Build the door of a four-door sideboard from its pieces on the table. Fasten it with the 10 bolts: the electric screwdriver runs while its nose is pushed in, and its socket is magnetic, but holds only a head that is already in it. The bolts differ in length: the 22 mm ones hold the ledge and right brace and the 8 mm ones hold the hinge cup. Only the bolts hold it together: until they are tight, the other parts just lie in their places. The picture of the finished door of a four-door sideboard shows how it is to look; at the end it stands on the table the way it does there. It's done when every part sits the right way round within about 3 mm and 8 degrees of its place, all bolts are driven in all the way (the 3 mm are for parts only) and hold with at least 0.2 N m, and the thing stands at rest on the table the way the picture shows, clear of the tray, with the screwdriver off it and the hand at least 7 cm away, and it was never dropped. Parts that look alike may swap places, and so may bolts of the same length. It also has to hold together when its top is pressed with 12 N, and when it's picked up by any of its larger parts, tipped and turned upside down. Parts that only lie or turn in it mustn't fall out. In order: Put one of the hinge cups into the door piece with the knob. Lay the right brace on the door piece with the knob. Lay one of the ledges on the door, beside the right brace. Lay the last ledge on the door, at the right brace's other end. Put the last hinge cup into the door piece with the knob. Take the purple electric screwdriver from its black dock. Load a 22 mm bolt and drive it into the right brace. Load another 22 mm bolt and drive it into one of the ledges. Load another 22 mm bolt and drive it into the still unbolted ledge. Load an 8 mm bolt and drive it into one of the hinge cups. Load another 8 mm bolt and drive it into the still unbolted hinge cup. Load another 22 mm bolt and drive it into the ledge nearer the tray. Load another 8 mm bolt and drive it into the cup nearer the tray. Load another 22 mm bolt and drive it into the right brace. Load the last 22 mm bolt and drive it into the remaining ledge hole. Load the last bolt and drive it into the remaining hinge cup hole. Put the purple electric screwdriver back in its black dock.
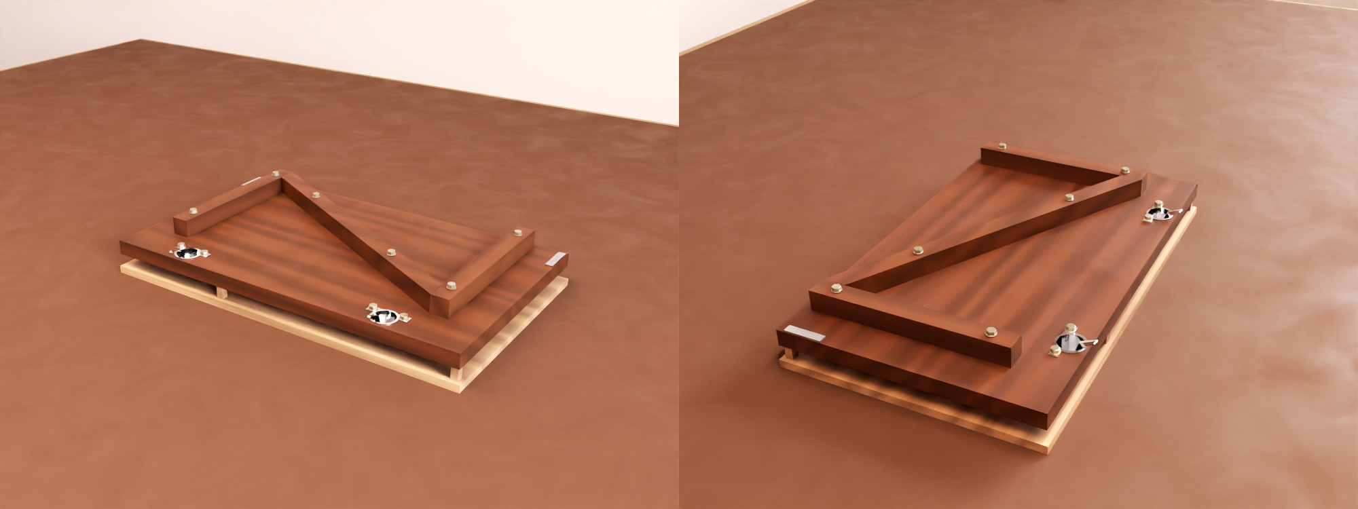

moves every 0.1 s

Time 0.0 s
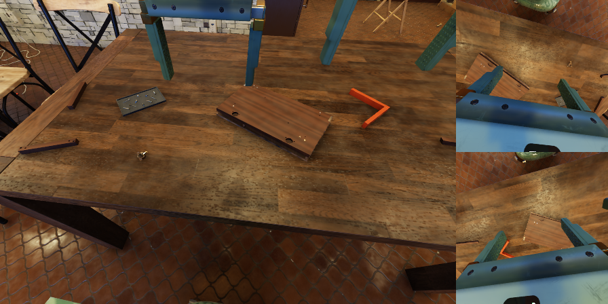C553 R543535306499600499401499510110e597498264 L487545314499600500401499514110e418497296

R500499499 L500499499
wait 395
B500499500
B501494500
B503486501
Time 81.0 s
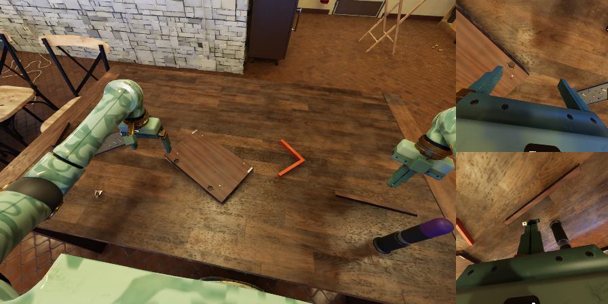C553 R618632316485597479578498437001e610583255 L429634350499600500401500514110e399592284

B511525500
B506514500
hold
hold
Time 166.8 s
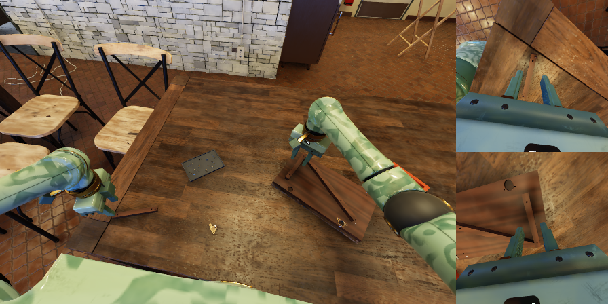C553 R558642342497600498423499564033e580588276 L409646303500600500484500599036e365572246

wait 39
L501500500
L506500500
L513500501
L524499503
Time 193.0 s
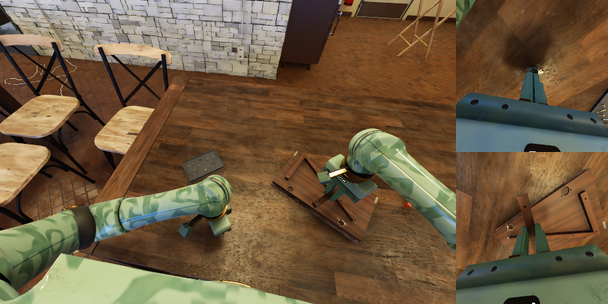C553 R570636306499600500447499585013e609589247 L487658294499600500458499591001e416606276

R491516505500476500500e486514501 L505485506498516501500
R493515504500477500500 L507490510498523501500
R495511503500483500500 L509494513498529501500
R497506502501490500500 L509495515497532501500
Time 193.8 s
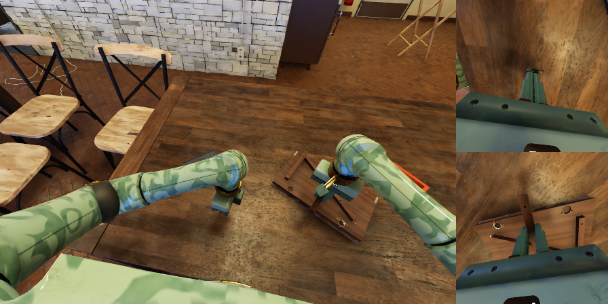C553 R567642308498600500423499564013e604594248 L495652304494600494541508591001e426600288

L509496515496533499500
L509496515496533499500
L510495514495533499500e517496507
L509495514495533499500
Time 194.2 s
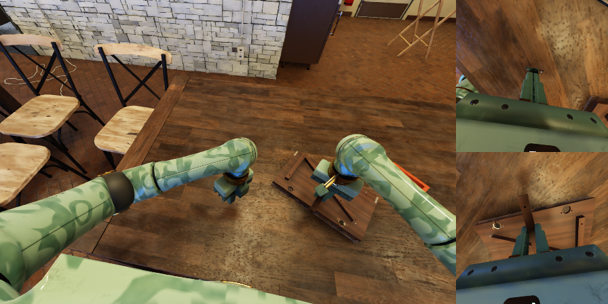C553 R567642308498600500423499564013e604594248 L499651309491599490580513559001e433597292

L509496515495533498500
L510495515495532497500
L510495515495532497500
L510496515495533497500
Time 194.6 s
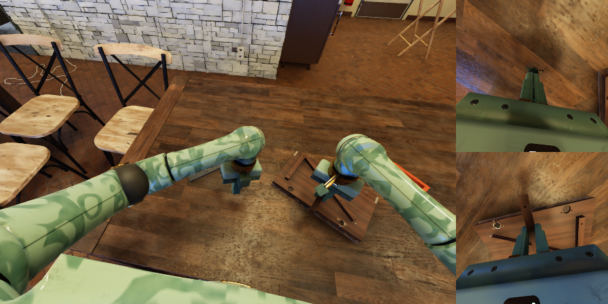C553 R567642308499600500423499564013e604594248 L503649315489598486598513513001e441594295

L509496515494533497500
L509495514494532497500
L509495515494532496500
L509496515494532496500
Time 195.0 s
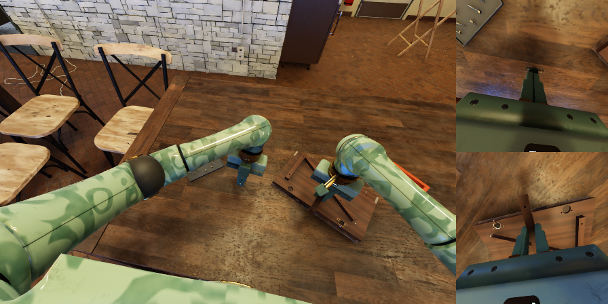C553 R567642308499600500423499564013e604594248 L506647321486597482593507465001e450590297

L509496514494530496500
L508496512495526497500
L505497508497519497500
L503498504498511498500
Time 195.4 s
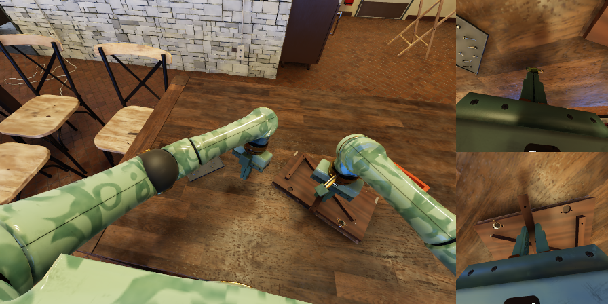C553 R567642308498600500423499564013e604594248 L508645326484597480576499435001e458586298

L501499502499505499500
hold
hold
hold
hold
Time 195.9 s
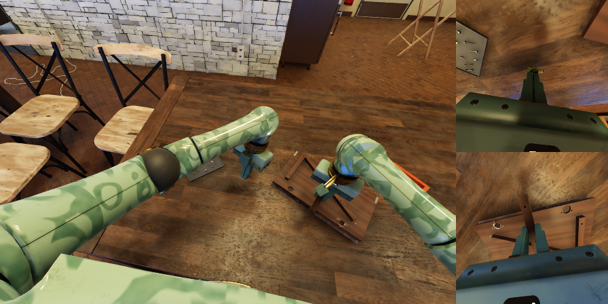C553 R567642308498600500423499564013e604594248 L508645326484597480574499433001e459585298

L500499500 B500495500
B500485500
B500474500
B500464500
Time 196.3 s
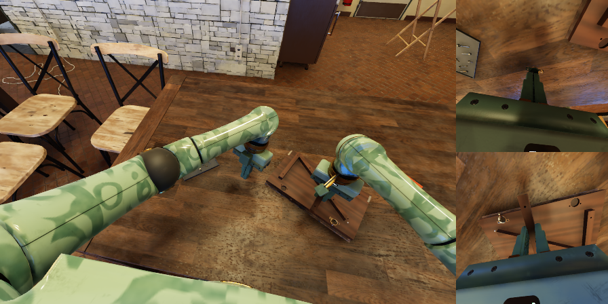C553 R567642308499600500423499564013e602594248 L508645326484597480575498433001e457585298

B500458500
B500454500
B500453500
B499455500
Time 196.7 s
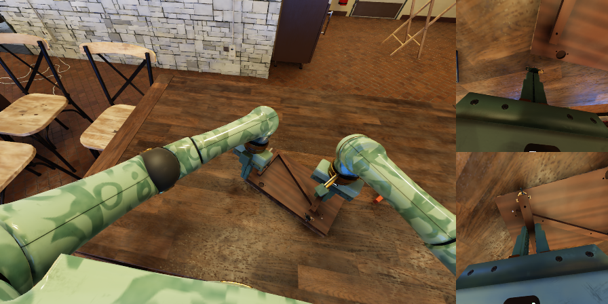C553 R567642308498600500423499564013e601594248 L508645326484597480575499433001e456585299

B499460500
B500468500
B500479500
B500491500
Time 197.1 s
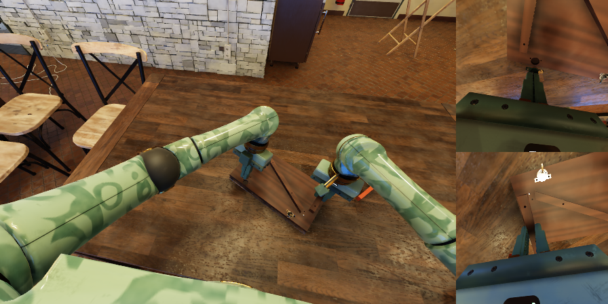C553 R567642308498600500423499564013e603594248 L508645326483597480575499433001e457585298

hold
hold
hold
hold
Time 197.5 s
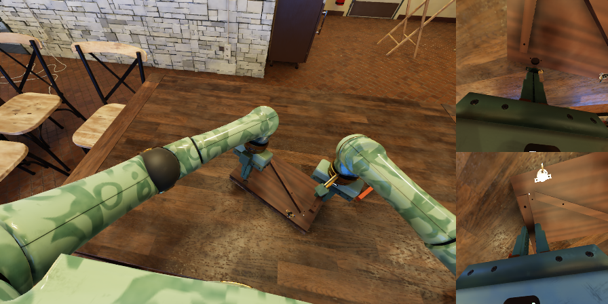C553 R567642308498600500423499564013e604594248 L508645326484597480575499433001e458585298

hold
hold
hold
hold
hold
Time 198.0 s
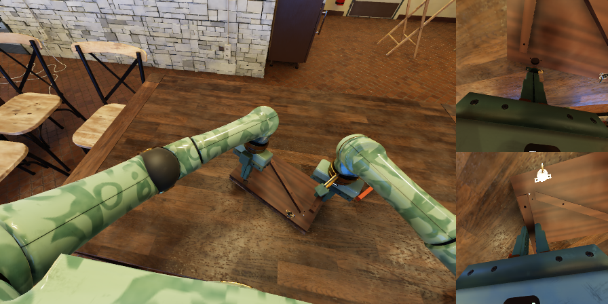C553 R567642308498600500423499564013e604594248 L508645326484597480575499433001e459585298

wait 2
L500502499
L500505499
L500509499
L501510499
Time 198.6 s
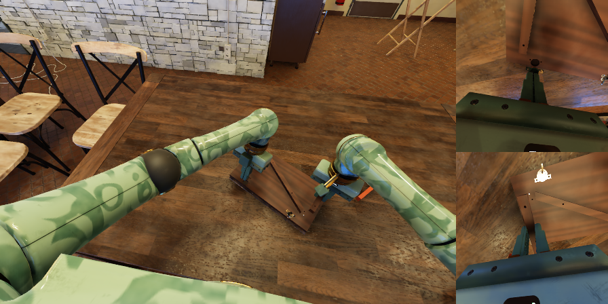C553 R567642308498600500423499564013e604594248 L508647326484597480575499433001e459586297

L501509499
L500506499501500500500
hold
hold
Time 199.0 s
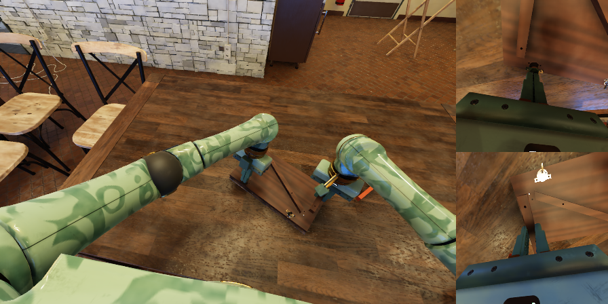C553 R567642308498600500423499564013e604594248 L509650326484597480574499433001e460586297

L500500500
hold
hold
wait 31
L500501499
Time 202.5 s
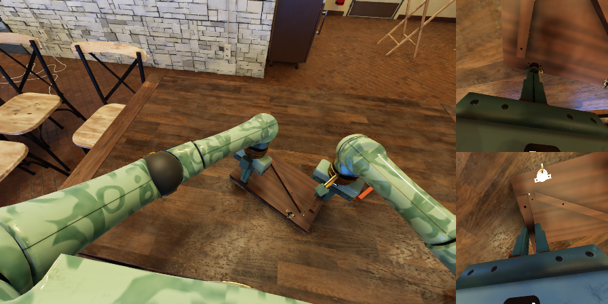C553 R567642308498600500423499564013e604594248 L509650326484597480575499433001e460586297

L500503499499500501500
L499505500
L500505500500500501500
L500504499500500501500
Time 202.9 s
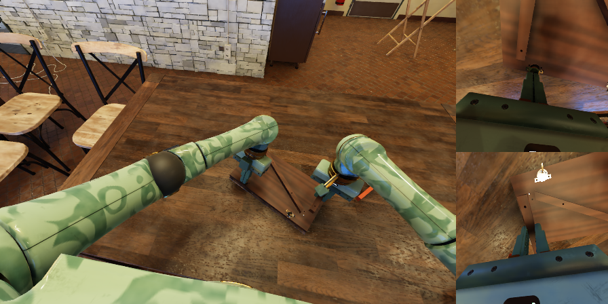C553 R567642308498600500423499564013e604594248 L508652326482596479575500433001e462586296

L500503499
L500503500
hold
L500502500
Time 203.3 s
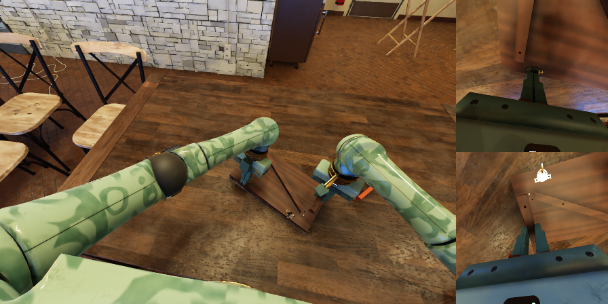C553 R567642308498600500423499564013e604594248 L508654326482596479575500433001e463586296

L501502500501500499500
L501501500502500498500
L500501500504500497500
L500501500506500495500
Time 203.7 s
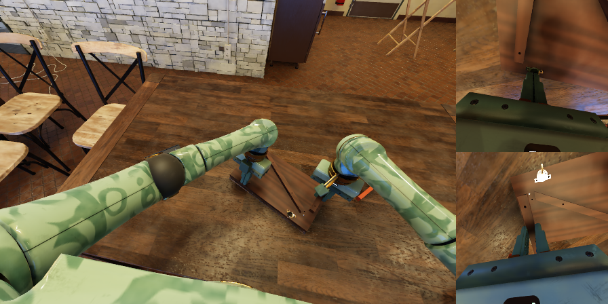C553 R567642308498600500423499564013e604594248 L509655326484597482575500433001e461587296

L500501500507500494500
L500502500507500493500
L500502499507500494500
L500502499507500494500
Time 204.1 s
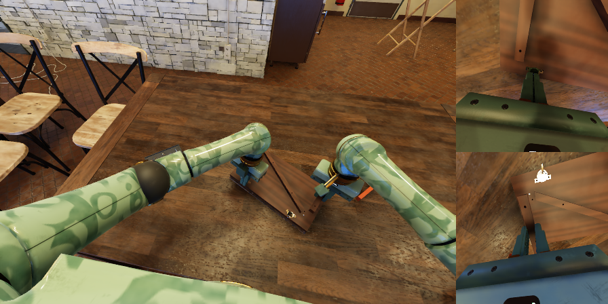C553 R567642308498600500423499564013e604594248 L509656326493599493575500433001e451593295

L500502499506500495500
L500503499503500497500
L500502499501500498500
L500502499
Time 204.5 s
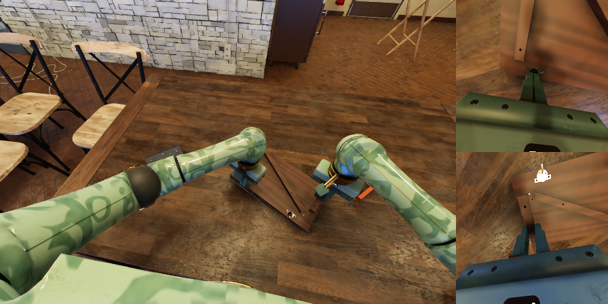C553 R567642308498600500423499564013e604594248 L509657326498600499575501433001e447595293

L500502499500500500500
hold
hold
hold
L500502499499500500519
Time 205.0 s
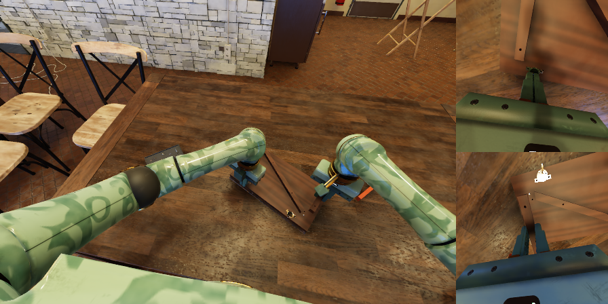C553 R567642308498600500423499564013e604594248 L509657326499600500575501433001e447595293

hold
hold
hold
L500501499
L500499499
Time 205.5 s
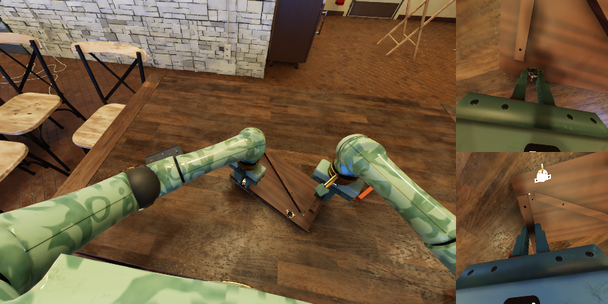C553 R567642308498600500423499564013e604594248 L509657326499600499575500433020e447595293

L500496499
L500489500
L499483500
L500480500
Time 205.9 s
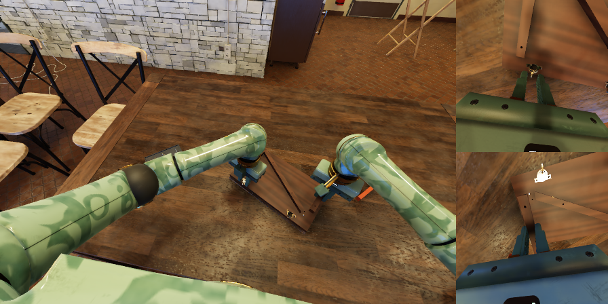C553 R567642308498600500423499564013e604594248 L509652326499600499575500433020e446594294

L500479501
L500483500
L500489499
L500494500
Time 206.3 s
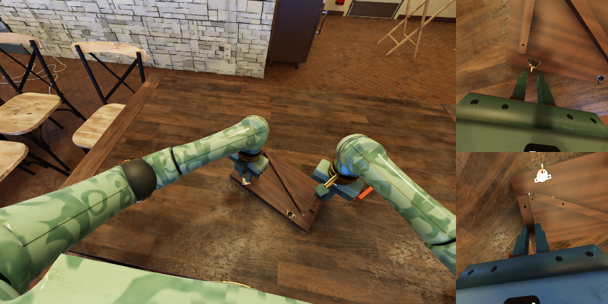C553 R567642308498600500423499564013e604594248 L509645326499600499575500433020e445592296

hold
hold
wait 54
R500503500
R500507500
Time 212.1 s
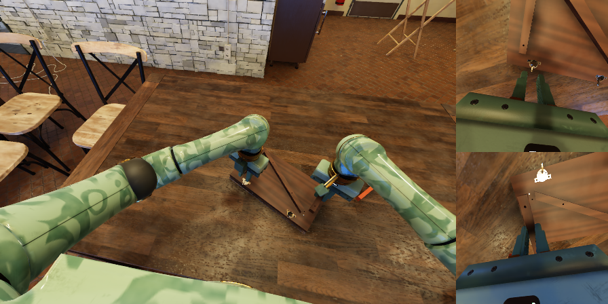C553 R567642308498600500423499564013e604594248 L509645326498600499575500433020e445592296

R499512500500499500500
R499515500
R500513500
R500509500
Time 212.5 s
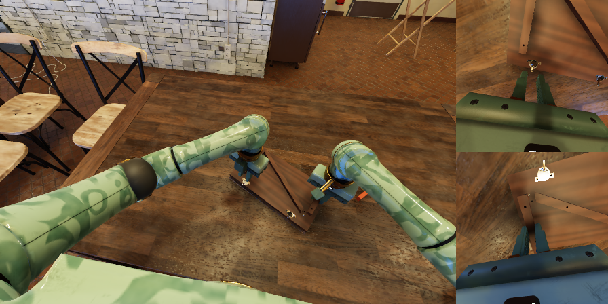C553 R567648308498600499423499563013e602597247 L509645326498600499575500433020e445592296

R500504500501500500500
R500501500
hold
hold
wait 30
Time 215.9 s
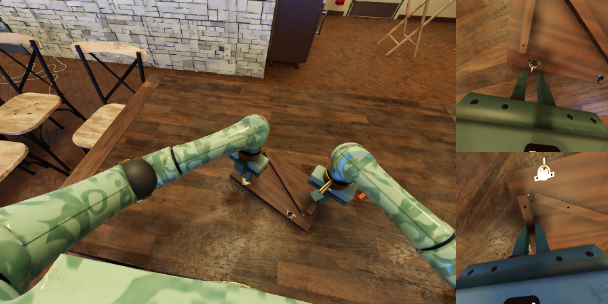C553 R567649308498600500423499563013e602597246 L509645326498600499575500433020e445592296

R498500500
R497500501
R497500503499500500500
R497500503
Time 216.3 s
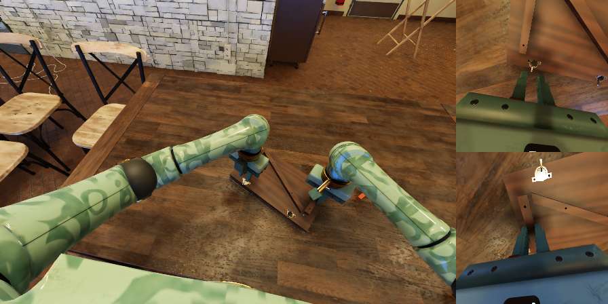C553 R566649309498600499423499563013e601597247 L509645326498600499575500433020e445592296

R498502502499501500500
R499503501
R499504500
R499505499
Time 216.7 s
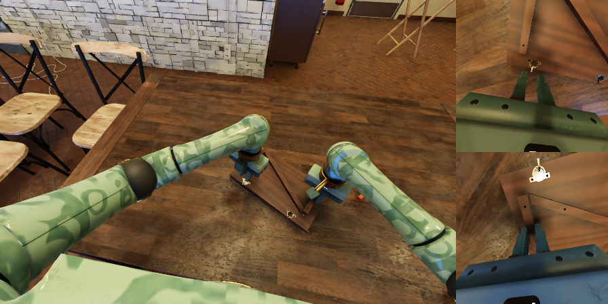C553 R566651310498600499423500564013e600598248 L509645326498600499575500433020e445592296

R499505499
R500504500
R499503501
R499503501
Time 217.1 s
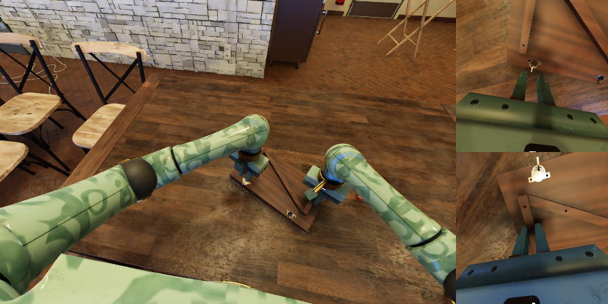C553 R565653310498600499423500564013e599598248 L509645326498600499575500433020e445592296

R499503500
R500503499
R500502499
R500502499
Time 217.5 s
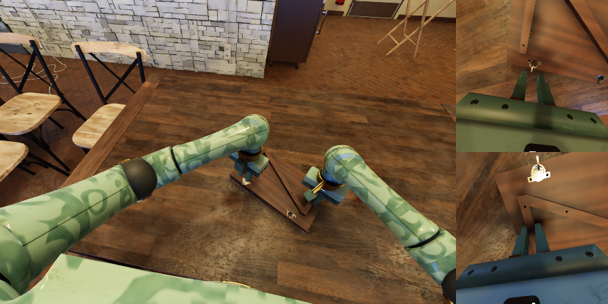C553 R565654310498600499423499564013e598599248 L509645326499600499575500433020e445592296

R500502499
R500503499
hold
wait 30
R500502499499500501521
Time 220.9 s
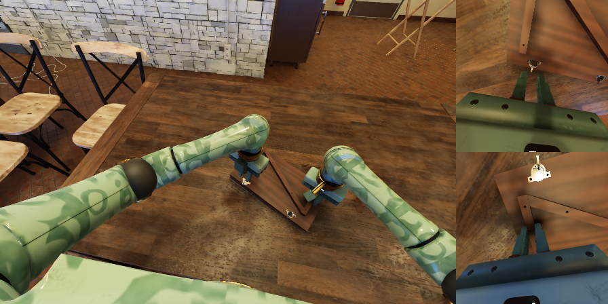C553 R565654310499600500423499564013e598599248 L509645326499600499575500433020e445592296

hold
hold
hold
hold
R500498500
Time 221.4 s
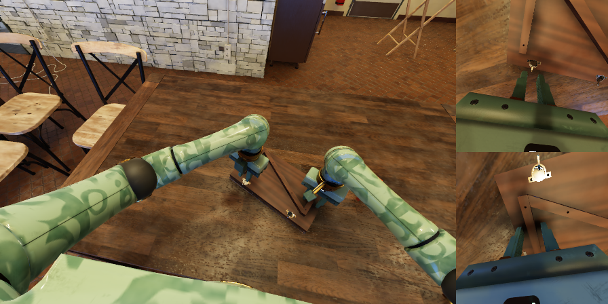C553 R565655310498600499423499564034e598599248 L509645326499600499575500433020e445592296

R500494500
R500488500
R500483500
R500480500
